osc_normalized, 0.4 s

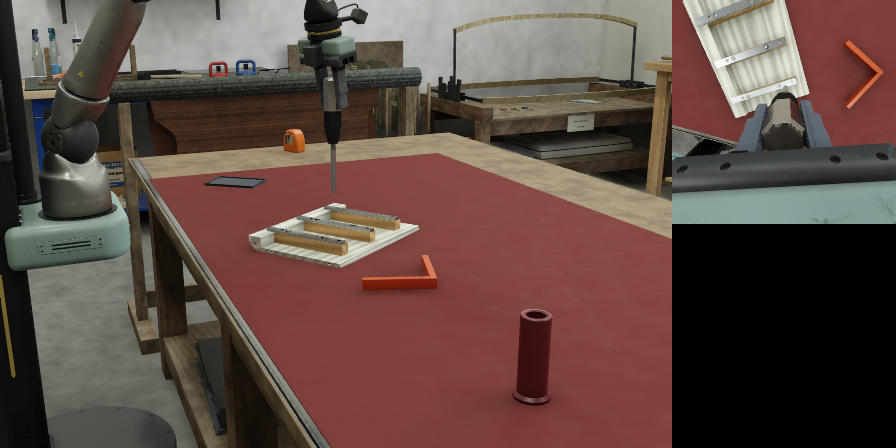R 508 -347 308, 15 6 -99, 36 -93 0, 33. Base. Camera -37 -1747 496, 35 90 -28, 93 -37 -2

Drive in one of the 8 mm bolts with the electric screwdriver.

[-0.056, 0.078, -0.367, -0.004, 0.013, -0.036, 1.00, 0.000, 0.000, 0.000]
